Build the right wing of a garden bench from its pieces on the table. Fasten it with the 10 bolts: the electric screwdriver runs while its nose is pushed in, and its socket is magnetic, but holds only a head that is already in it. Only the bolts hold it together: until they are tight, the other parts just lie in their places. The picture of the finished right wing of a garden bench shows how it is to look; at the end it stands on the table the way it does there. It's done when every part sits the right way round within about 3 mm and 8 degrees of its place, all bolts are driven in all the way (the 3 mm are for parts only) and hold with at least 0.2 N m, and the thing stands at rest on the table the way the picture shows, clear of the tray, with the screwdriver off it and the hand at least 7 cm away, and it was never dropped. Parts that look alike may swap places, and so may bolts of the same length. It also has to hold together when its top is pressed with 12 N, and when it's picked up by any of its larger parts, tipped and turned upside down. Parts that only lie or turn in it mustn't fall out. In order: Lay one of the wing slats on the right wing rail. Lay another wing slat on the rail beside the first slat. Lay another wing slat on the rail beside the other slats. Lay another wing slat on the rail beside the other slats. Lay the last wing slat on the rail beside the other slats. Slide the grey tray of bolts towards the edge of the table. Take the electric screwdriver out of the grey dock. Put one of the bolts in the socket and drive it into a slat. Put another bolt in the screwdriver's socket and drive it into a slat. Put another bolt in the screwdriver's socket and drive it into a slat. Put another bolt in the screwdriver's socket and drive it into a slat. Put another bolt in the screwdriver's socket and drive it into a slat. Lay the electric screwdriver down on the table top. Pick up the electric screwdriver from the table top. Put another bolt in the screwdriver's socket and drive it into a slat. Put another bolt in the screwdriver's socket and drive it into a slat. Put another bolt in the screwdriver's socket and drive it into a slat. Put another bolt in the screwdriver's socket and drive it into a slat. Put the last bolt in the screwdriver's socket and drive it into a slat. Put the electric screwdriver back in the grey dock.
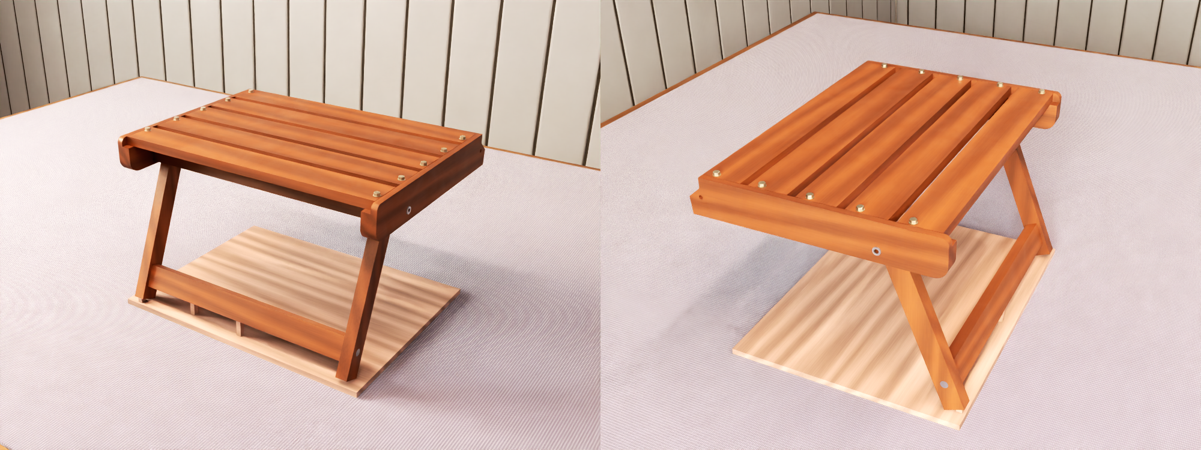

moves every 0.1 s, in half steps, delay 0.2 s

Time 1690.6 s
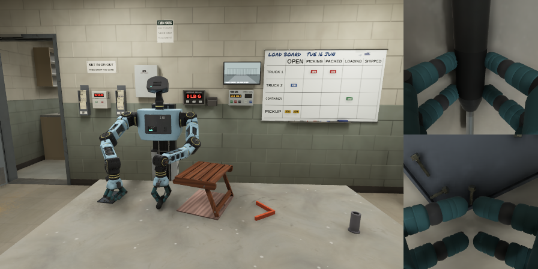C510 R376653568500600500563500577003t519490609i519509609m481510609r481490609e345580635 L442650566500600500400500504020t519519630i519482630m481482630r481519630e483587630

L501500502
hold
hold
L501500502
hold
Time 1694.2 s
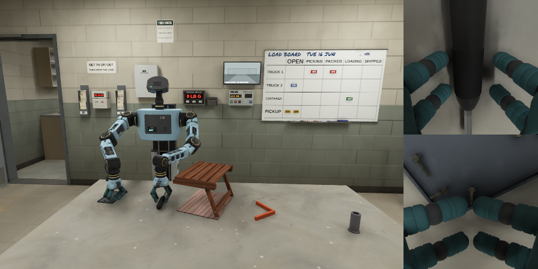C510 R376653568500600500563500577003t519490609i519509609m481510609r481490609e345580635 L442650565500600500400500504040t519528631i519472631m481472631r481528631e483587631

L504502498
L504502498
hold
L501500502
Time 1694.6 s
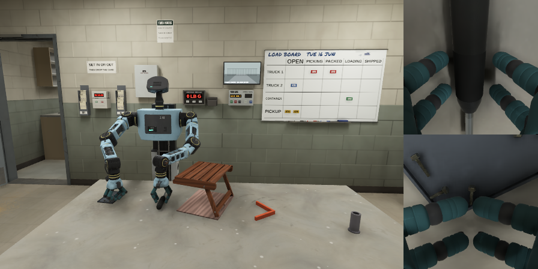C510 R376653568500600500563500577003t519490609i519509609m481510609r481490609e345580635 L443651565500600500400500504040t519528631i519472631m481472631r481528631e482587630

L501500502
Lt500490500i500511499m500511499r500490500
Lt500489500i500513499m500513499r500488500
Lt500489500i500512500m500512500r500489500
Lt500495498i500509497m500510497r500491497
Lt500485493i500524489m500524489r500476489
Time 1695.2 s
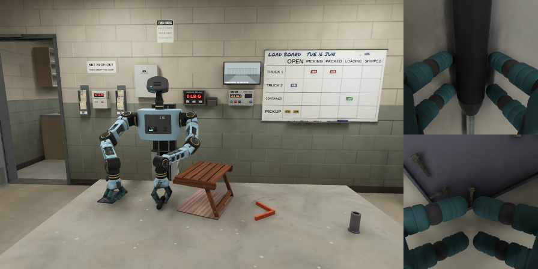C510 R376653568500600500563500577003t519490609i519509609m481510609r481490609e345580635 L443651565500600500400500504026t519521631i519479631m481479631r481521631e482587630

Lt500476488i500537479m500537478r500464479
Lt500476488i500536479m500537478r500463479
Li500536479r500464479
Lm500537478
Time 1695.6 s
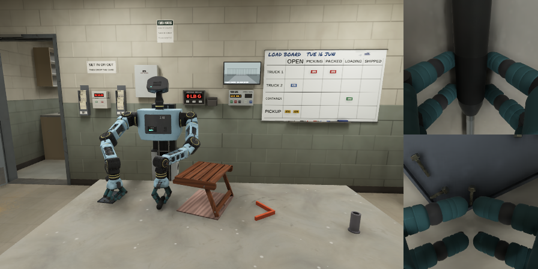C510 R376653568500600500563500577003t519490609i519509609m481510609r481490609e345580635 L443651565500600500400500504023t519520630i519480631m481480631r481520631e482587630

Li500536478
hold
hold
Lr500464479
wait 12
Lm500537477
hold
hold
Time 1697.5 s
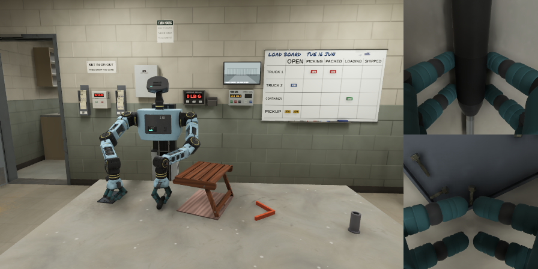C510 R376653568500600500563500577003t519490609i519509609m481510609r481490609e345580635 L443651565500600500400500504023t519519630i519481631m481481631r481520631e482587630

Lt500477490
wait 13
Lr500464478
hold
hold
hold
hold
hold
hold
hold
hold
hold
hold
hold
Lt500486495i500524490m500524489r500476490
Lt500498500i500504499m500504499r500496499
Lt500502500i500498500m500498500r500502500
Lt500504500i500496500m500496500r500504500
Lt500506500i500494500m500493500r500506500
Lt500507501i500493500m500493500r500507500
